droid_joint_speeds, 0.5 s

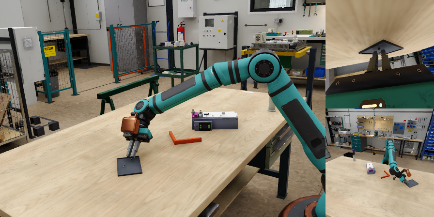R joints -10 29 88 55 71 -109, 868 316 787, -8 78 -63, -100 -10 1, 11. Base. Camera 190 1312 1361, 44 -85 -30, -89 -45 -5

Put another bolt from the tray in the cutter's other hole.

[0.00, 0.01, 0.01, 0.00, -0.01, -0.02, 0.90, 0.000, 0.000, 0.000]
